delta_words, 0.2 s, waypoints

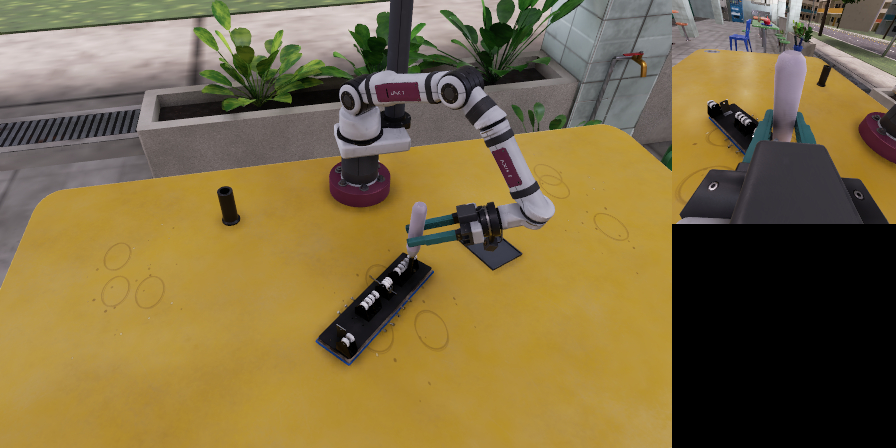R 144 707 727, -95 29 5, 4 -3 100, 29. Camera 860, -2 68 73, 100 2 0

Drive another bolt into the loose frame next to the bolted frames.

R up 6 near 1 tipaway 0 close 29
